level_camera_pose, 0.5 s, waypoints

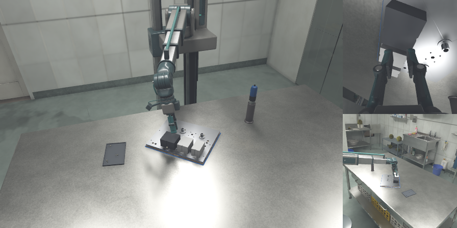R -16 726 939, 17 96 -22, 16 20 97, 24. Base. Camera 831, -2 57 82, 100 4 0
R496682485517596478516520597024 B500500500

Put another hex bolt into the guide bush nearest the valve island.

R459682473542575449560519578024
